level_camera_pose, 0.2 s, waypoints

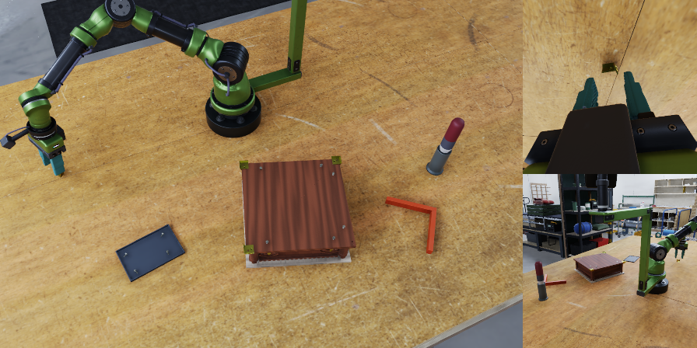R -561 1052 779, -11 99 -12, 75 0 -66, 40. Camera 1097, 1 81 58, 100 -1 0
R360763445489599488575500434040

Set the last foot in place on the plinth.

R359765444489599488576500434034
